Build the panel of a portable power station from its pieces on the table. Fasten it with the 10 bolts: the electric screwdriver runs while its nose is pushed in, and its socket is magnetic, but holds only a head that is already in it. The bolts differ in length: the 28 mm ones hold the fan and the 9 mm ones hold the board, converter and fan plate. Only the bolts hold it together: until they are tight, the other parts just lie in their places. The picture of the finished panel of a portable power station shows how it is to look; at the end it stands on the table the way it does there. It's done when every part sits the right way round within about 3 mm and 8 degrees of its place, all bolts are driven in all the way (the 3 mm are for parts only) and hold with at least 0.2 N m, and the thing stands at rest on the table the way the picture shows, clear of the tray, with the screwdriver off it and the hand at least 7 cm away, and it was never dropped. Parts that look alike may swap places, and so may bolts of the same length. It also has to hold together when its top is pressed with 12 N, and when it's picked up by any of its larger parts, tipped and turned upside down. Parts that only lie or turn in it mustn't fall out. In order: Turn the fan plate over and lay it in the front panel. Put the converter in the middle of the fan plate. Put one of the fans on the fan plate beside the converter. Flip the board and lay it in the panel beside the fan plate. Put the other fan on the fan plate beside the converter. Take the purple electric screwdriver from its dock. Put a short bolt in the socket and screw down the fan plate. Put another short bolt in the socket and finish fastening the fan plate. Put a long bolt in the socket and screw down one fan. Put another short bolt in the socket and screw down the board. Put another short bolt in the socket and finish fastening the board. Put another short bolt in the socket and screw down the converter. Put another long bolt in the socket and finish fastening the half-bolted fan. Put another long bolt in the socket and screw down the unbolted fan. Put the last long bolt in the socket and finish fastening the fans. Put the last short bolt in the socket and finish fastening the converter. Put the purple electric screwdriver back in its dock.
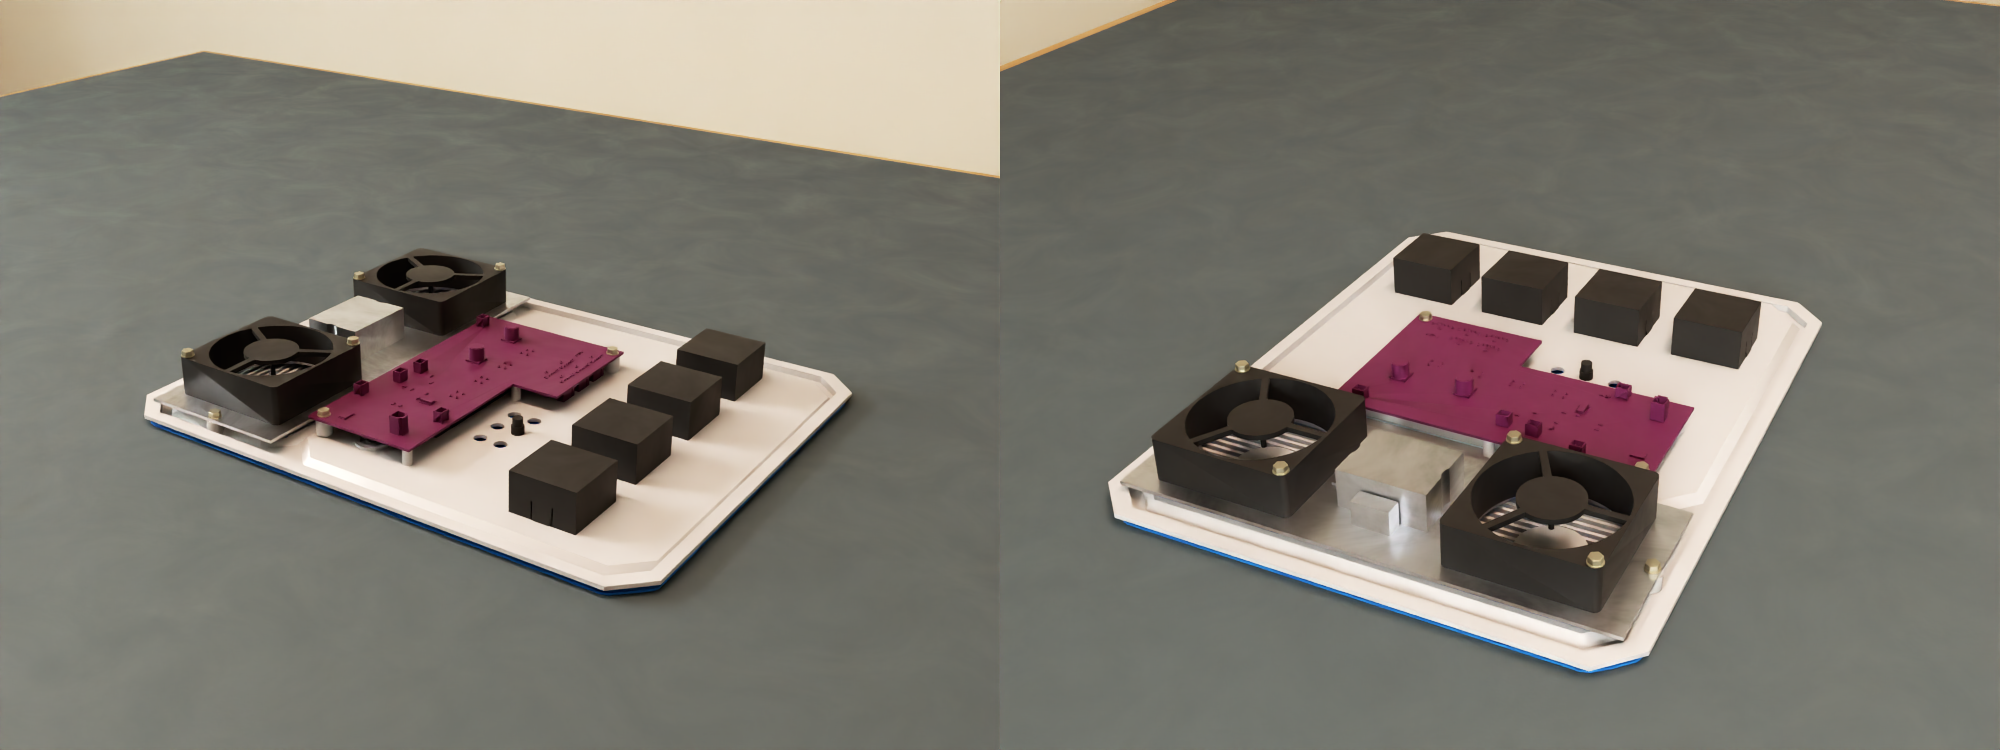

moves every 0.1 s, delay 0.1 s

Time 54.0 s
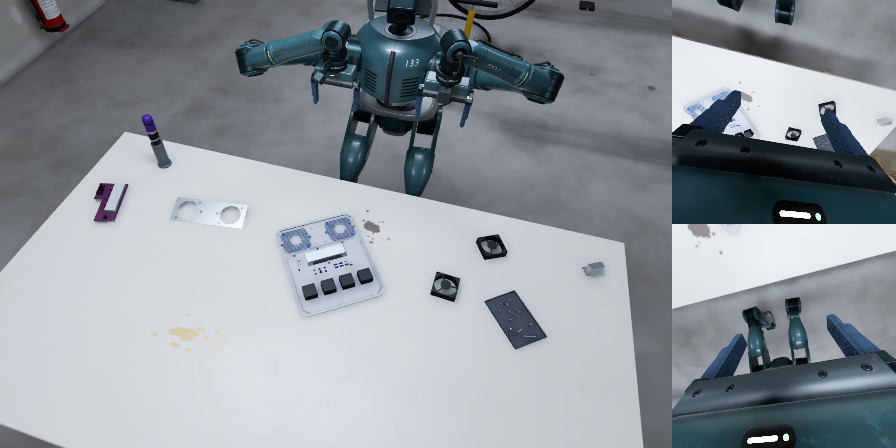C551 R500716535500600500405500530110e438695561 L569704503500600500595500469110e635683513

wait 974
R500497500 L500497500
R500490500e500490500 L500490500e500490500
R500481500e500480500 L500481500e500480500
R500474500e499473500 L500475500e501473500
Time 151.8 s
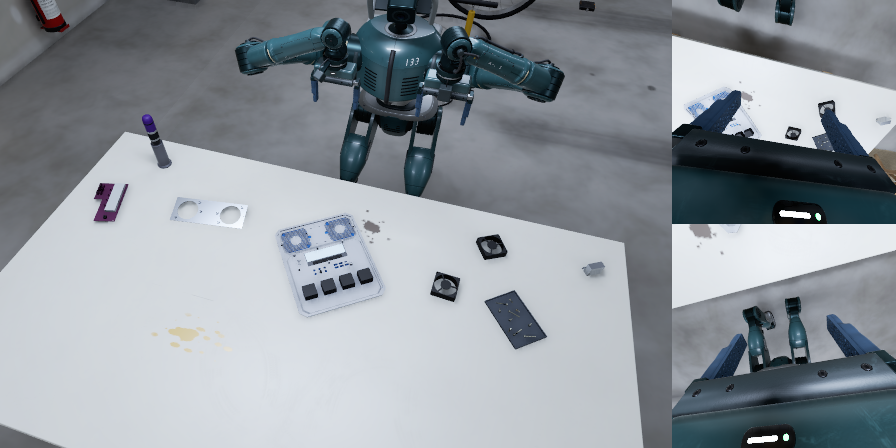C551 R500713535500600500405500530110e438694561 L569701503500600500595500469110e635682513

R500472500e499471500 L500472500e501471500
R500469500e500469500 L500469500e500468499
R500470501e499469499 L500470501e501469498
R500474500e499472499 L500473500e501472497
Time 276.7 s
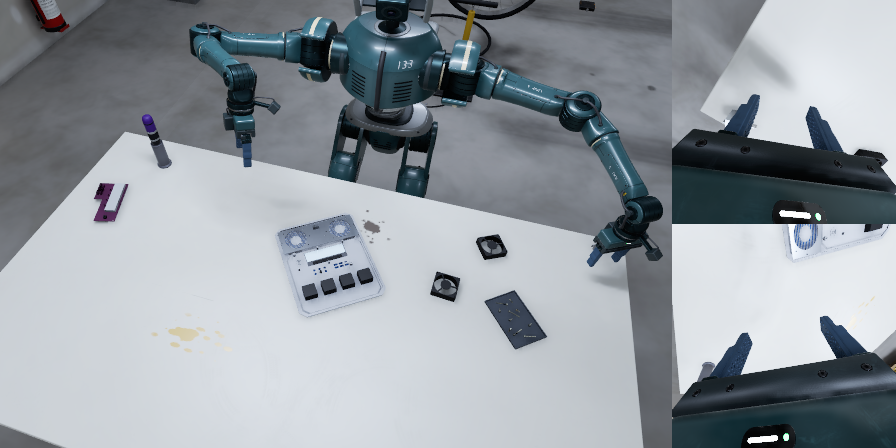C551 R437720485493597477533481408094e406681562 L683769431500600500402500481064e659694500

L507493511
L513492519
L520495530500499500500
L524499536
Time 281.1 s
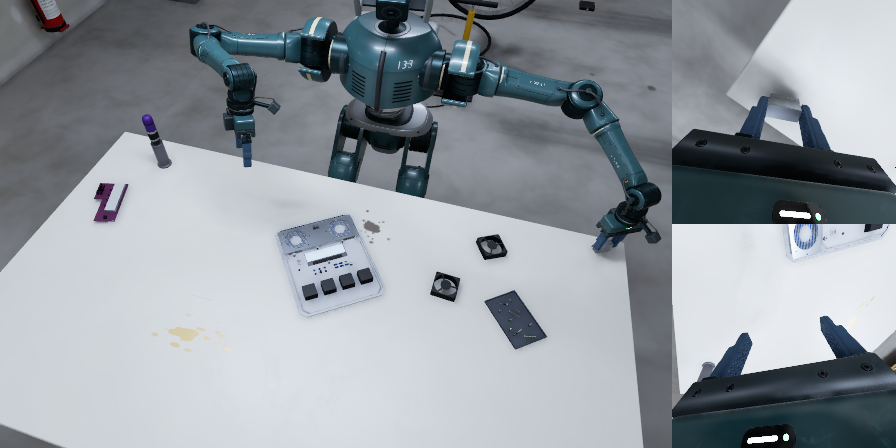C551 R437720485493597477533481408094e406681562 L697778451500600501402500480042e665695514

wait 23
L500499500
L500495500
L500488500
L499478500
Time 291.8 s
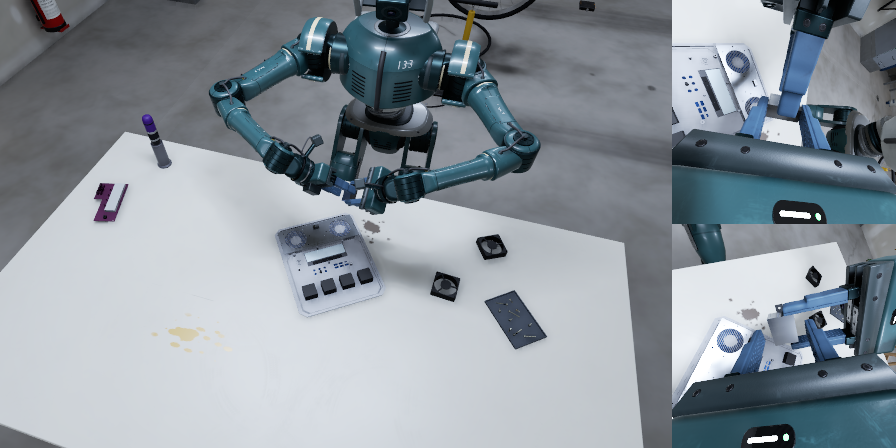C551 R507731462577564508558436451056e424699521 L508731461442564550527458586042e610695463

R502502500
hold
hold
R500500500500500500464
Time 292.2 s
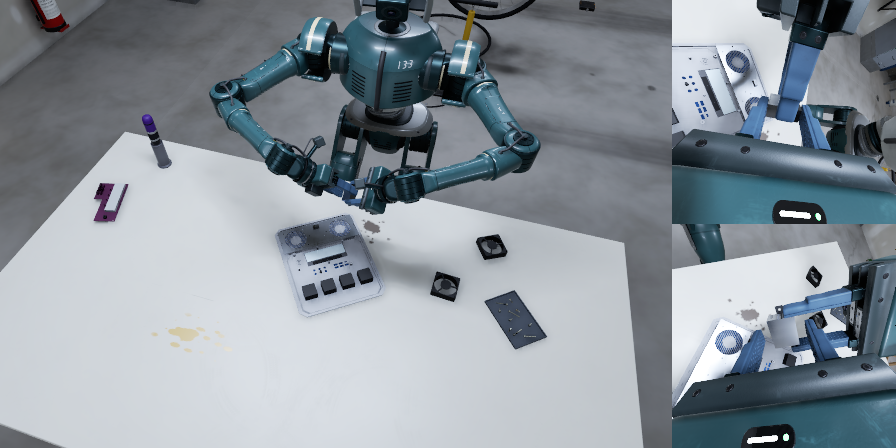C551 R508732462577564508558436451056e425700521 L508731461442564550527458586042e610695463

hold
hold
hold
hold
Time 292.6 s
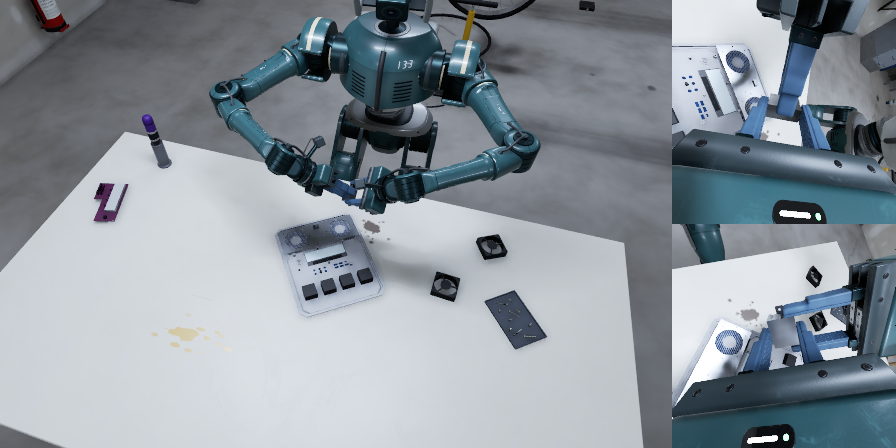C551 R508732462577563508558436451034e425700521 L508731461442564550527458586042e610695463

hold
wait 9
L500500500500500500516
hold
hold
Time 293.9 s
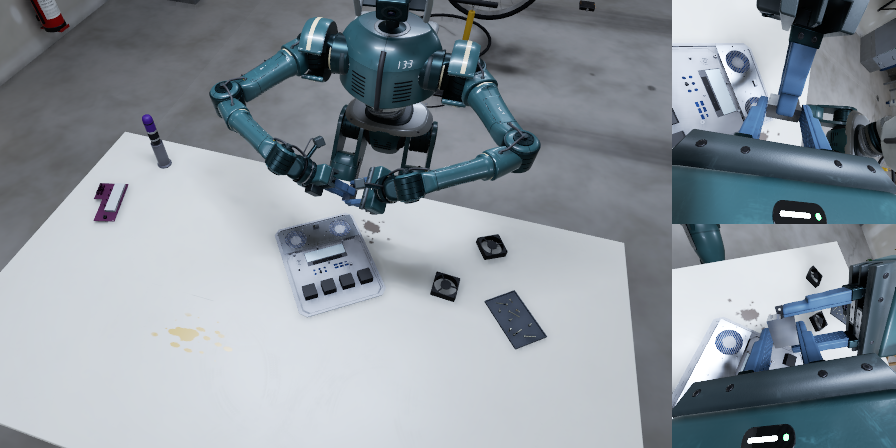C551 R508732462577564508558436451033e425700521 L508731461442564550527458586048e610695463

hold
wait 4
L501498499
L503496498
L507492494e505493501
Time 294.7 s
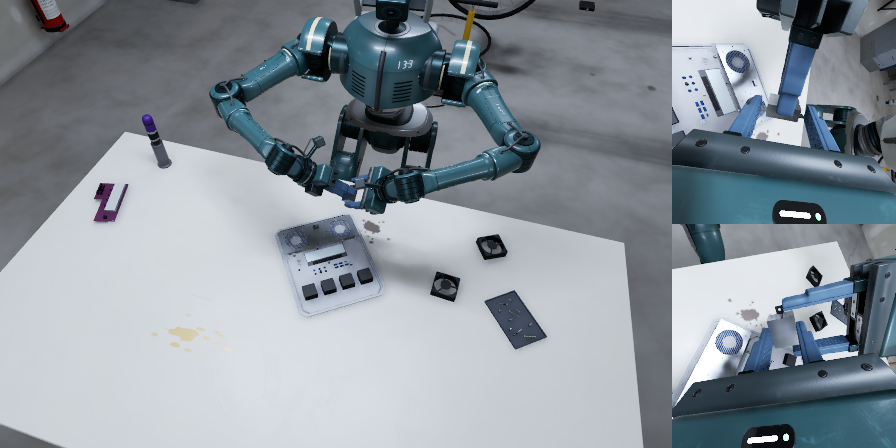C551 R508732462577564508558436451033e425700521 L508731461442564550527458586058e610695463

L512486489
L514484487
L513486489
L508491494
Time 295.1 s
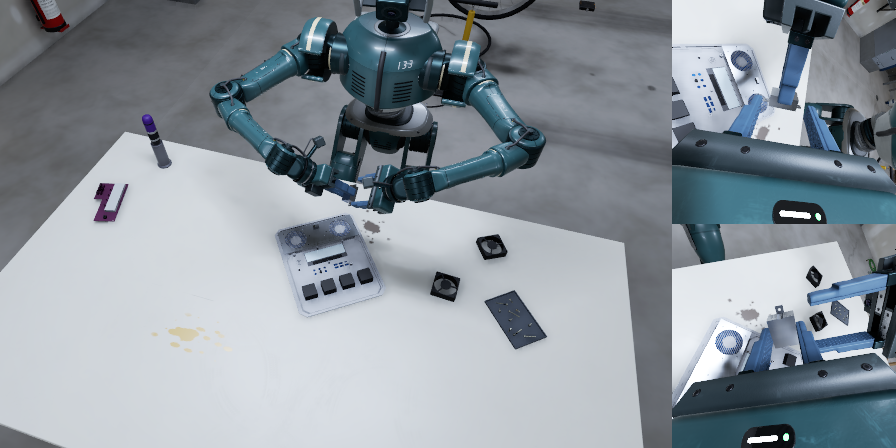C551 R508732462577564508558436451033e425700521 L513726457442564550527458586058e613692464

hold
hold
hold
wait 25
R499499500 L502498498
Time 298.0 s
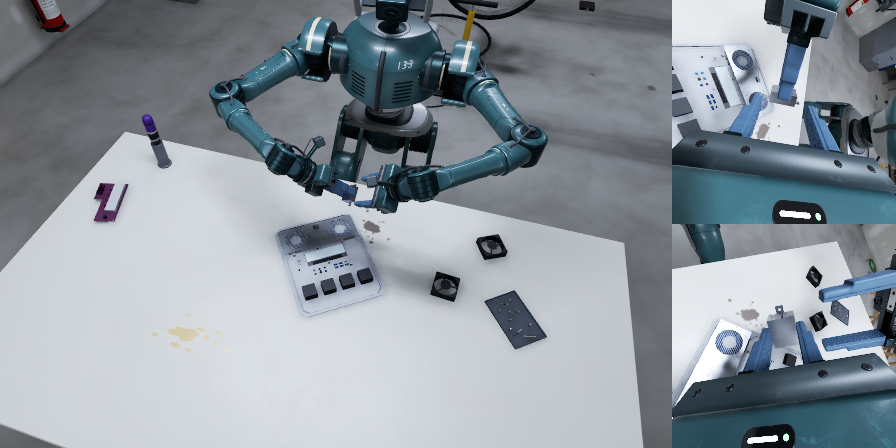C551 R508732462577564508558436451033e425700521 L514724456442564550527458586058e613691464

R496497500 L505495496
R492496499501501501500 L510491492499500500500
R488498499502503504500 L518487488498499498500
R486505500504505509500e496486503 L528486486495498496500
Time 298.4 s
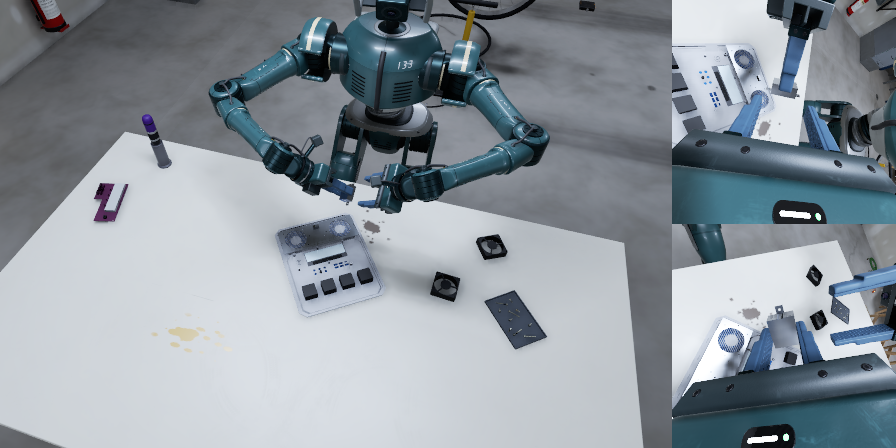C551 R506731462576564508559437449033e424700521 L517721453442565549527459587058e614691464

R484514501506508514500 L539488486490497492500e524482510
R483522502508512519500e500483500 L547493488486497488500
R483530503509515523500 L552498490482496485500
R484536503509517524500 L555505492481495483500
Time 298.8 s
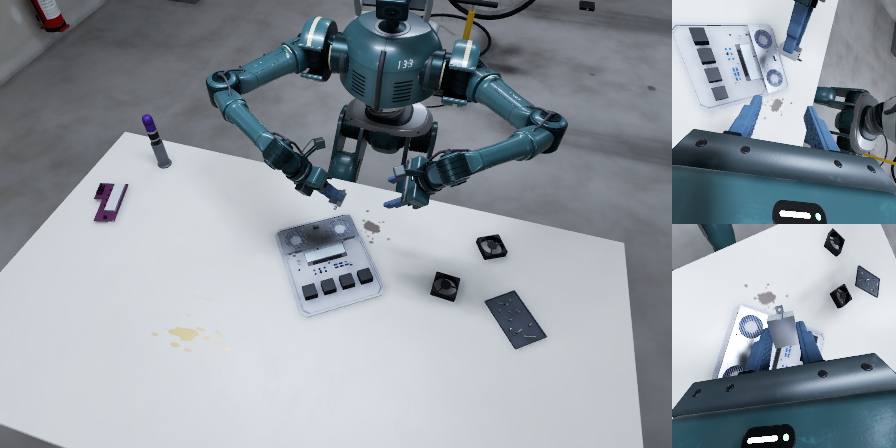C551 R499738463561579505563456436033e423693522 L534717448449579535519470594058e624684468

R484535502508518525500 L557503491479494482500e534484524
R484534502506519525500 L558503492479494482500
R483534503504520525500 L559503491478494482500
R484533503502520523500 L555503491480495483500
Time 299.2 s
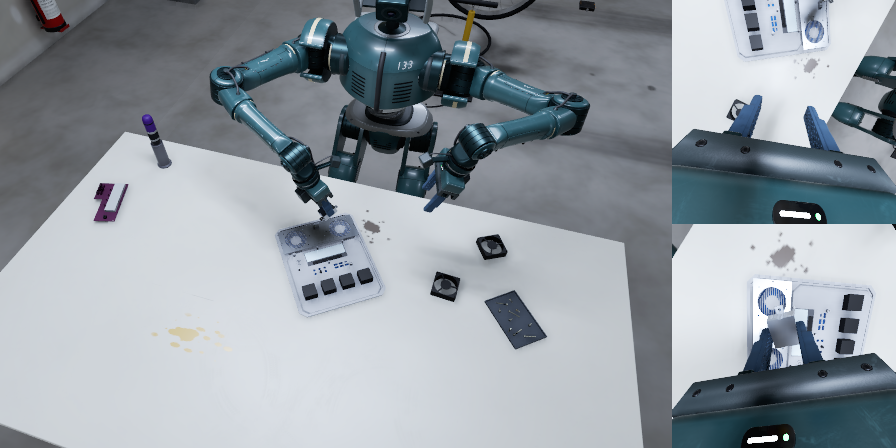C551 R492753464531595502553485417033e426688519 L558719444469595505506497600058e638679478

R486535503502518521500 L550502492482495484500
R489533502501514517500 L539501495486496487500
R492530501500510511500 L527501496491497491500e511499512
R495525501499506506500 L516500497495499494500
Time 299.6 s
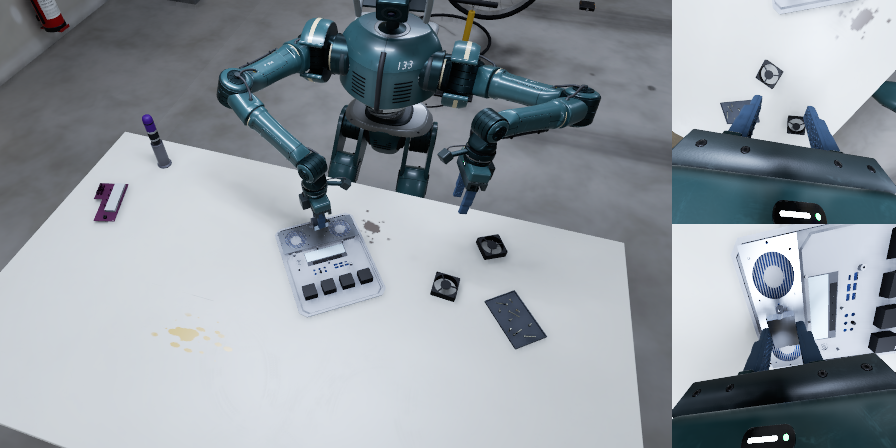C551 R487766465504600500535499406033e432686513 L577720441489597480501520598058e648680486

R498518501
R500510500 L501500500499500499500
R501504500
L500500501
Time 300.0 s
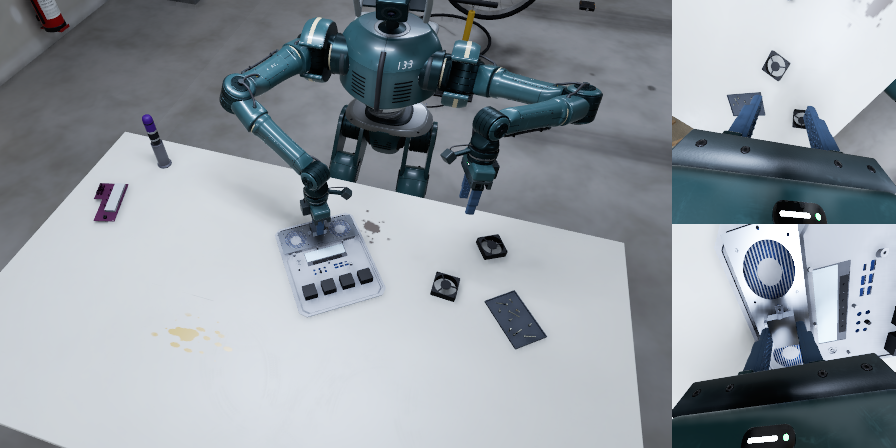C551 R486773465501600499531499405033e434688511 L580720440493597477501523597058e649679488

hold
hold
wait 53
R500502500
R500504500
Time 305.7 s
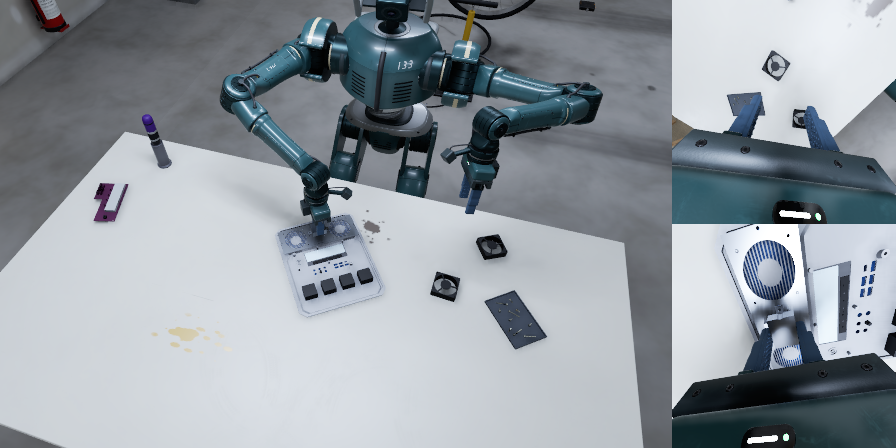C551 R486773465501600499531499405033e434689511 L580720440493597477501523597058e649679488

R499505500
R499506501
R499506502
R500505502
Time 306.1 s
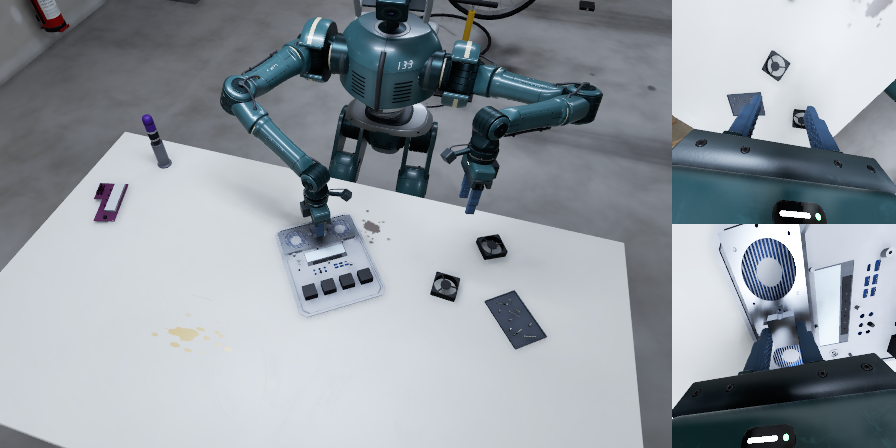C551 R486775465501600499532499405033e435690511 L580720440493597477501523597058e649679488

R500503501
R500503500
R500503500
R500503500
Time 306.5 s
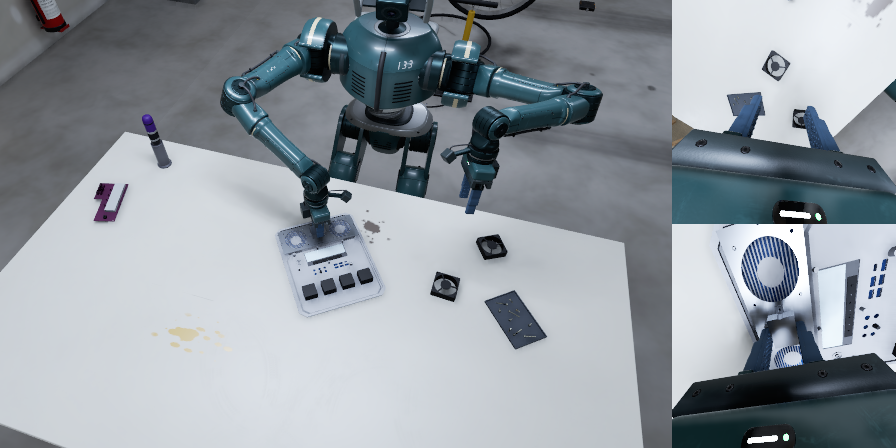C551 R486777466501600499531499405033e434691511 L580720440493597477501523597058e649679488

R500501500
hold
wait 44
R500501500500500500515
R500501500500500500509
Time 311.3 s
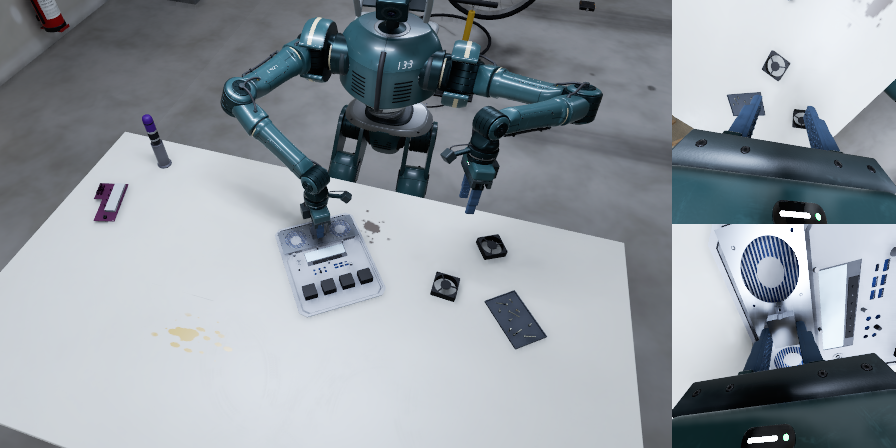C551 R486777466501600500531499405033e435691511 L580720440493597477501523597058e649679488

hold
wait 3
R500499500
R500497500
R500492500
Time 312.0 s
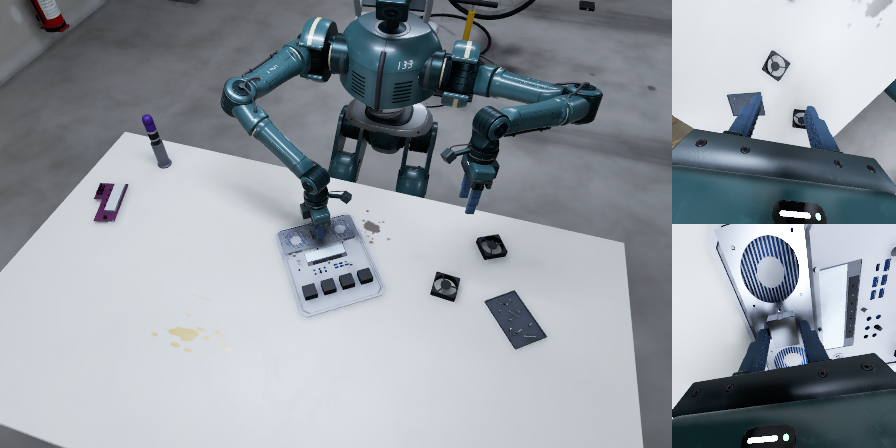C551 R486778466501600500531499405042e435691511 L580720440493597477501523597058e649679488

R500482500
R500473500
R500472500
R501477500
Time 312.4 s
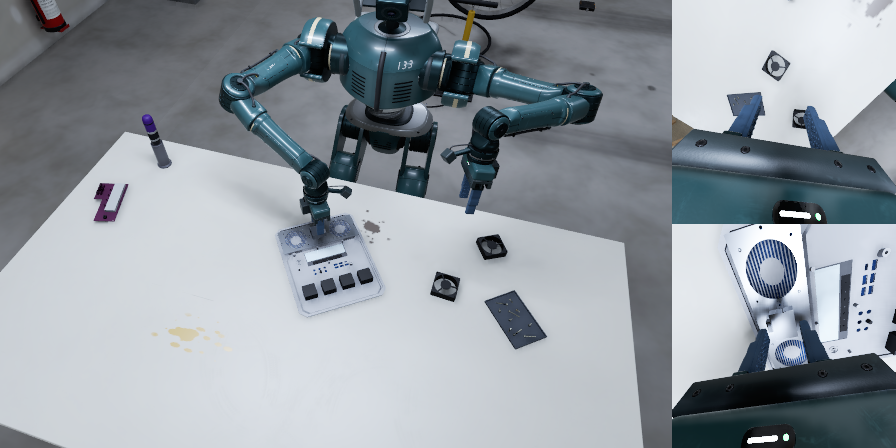C551 R486771466501600499531499405042e434687512 L580720440493597477501523597058e649679488

R500487500
hold
hold
hold
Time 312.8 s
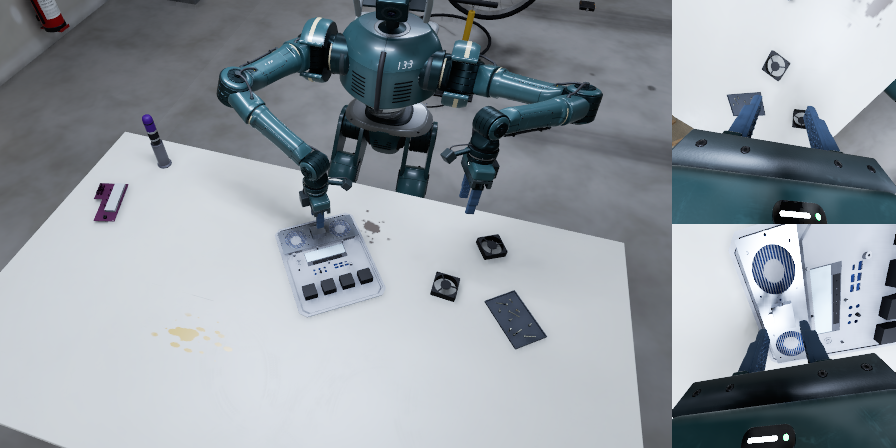C551 R486765466501600499532499405042e433684513 L580720440493597477501523597058e649679488

hold
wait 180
L503504501501499500500
L507509502502499500534
L515519504503498500500
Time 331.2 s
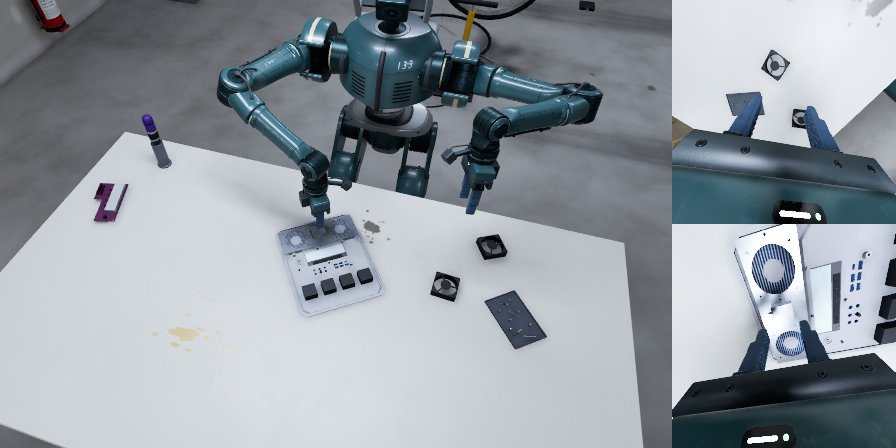C551 R486765466501600500531499405042e433685513 L581721441493597478501523597060e650679488

L522528507504497499500
L528536510506495499500
L531539512506495499500
L534543513507494499500
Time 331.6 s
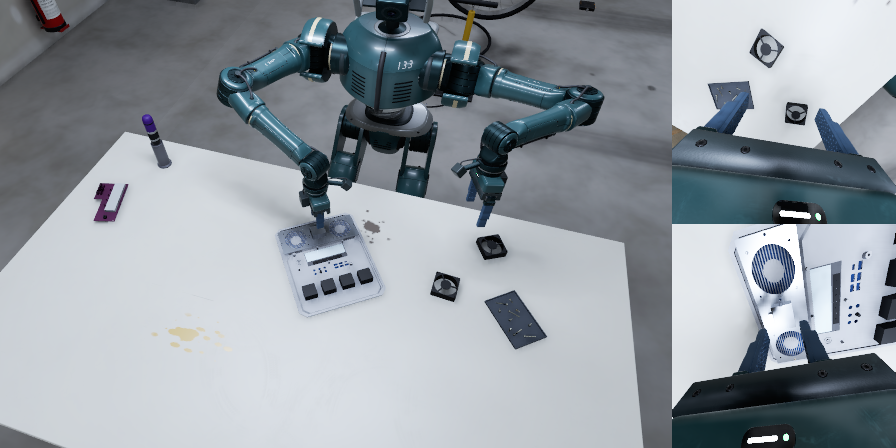C551 R486765466501600500531499405042e433685513 L590733444495599484496516599092e654684493

L534543512507494499500
L534545513507494498500
L533543512506495498500
L531543512506495498500
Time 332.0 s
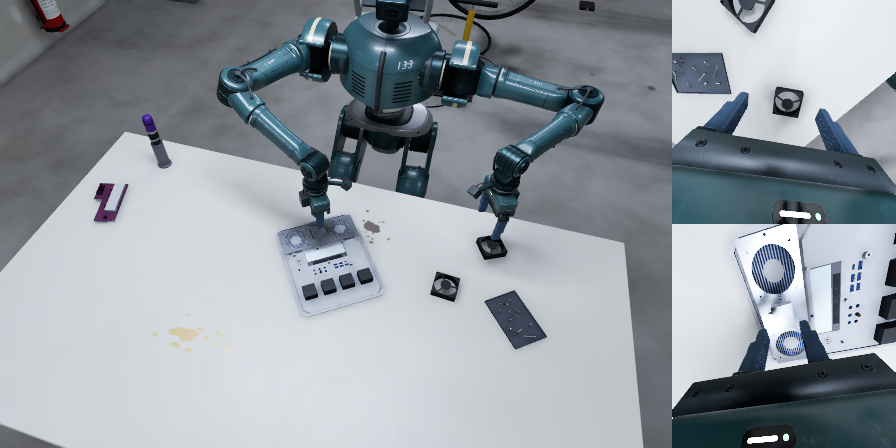C551 R486765466501600500531499405042e433685513 L604751449498600493488507599092e661691502

L528541510505496498500
L521538508504497498500
L513533505503498499500
L506524502
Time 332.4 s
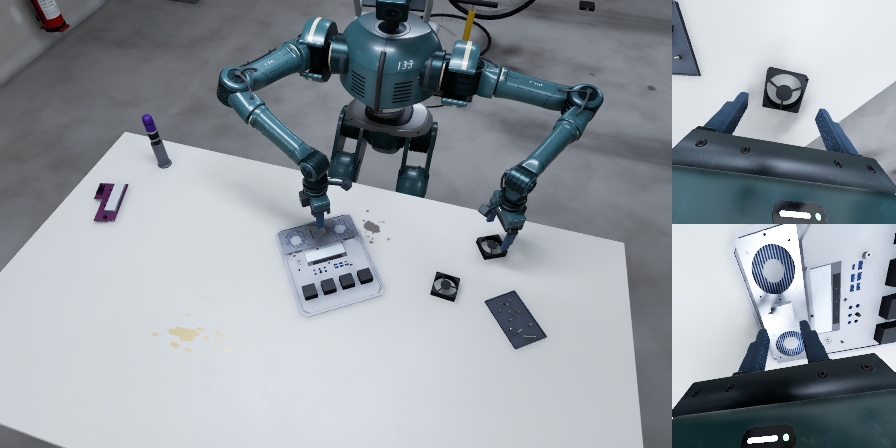C551 R486765466501600500531499405042e433685513 L614768452501600500483500598092e663694508

L502516500500499500500
L500507500
hold
L500500500
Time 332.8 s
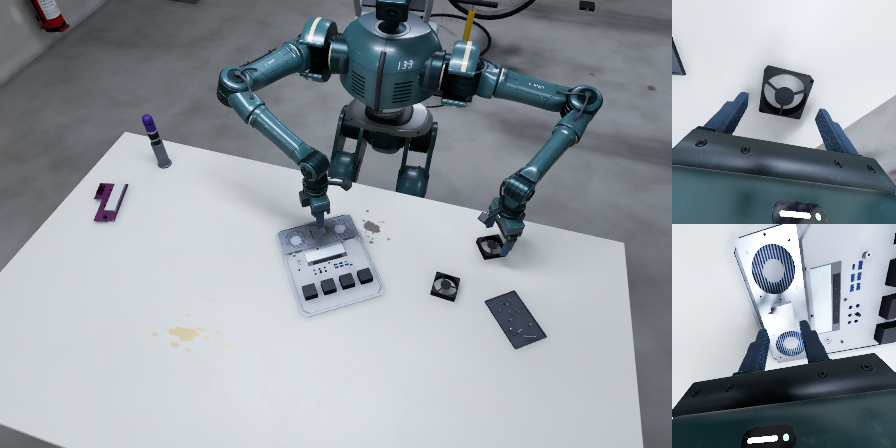C551 R486765466501600500531499405042e433685513 L616774453501600501482500598092e663695507

hold
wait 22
L500504500
L500508500
L500514500
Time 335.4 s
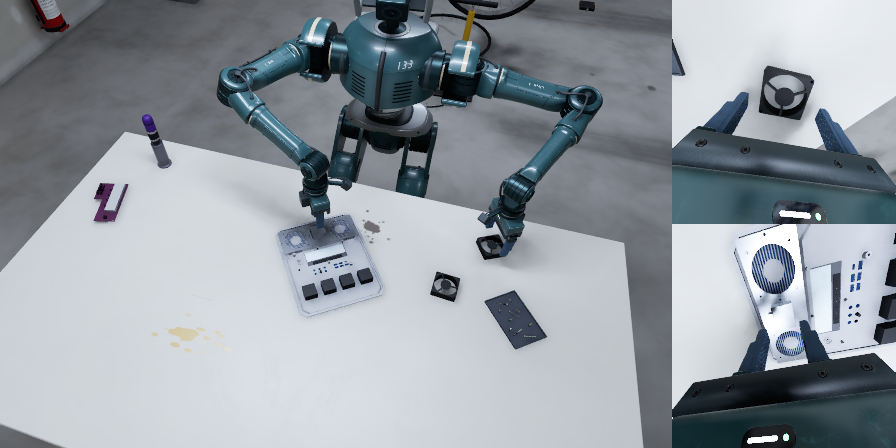C551 R486765466501600500531499405042e433685513 L616775453501600500482500598092e663695507

L500517500
L500516500
L500511500e498498495
L500505500
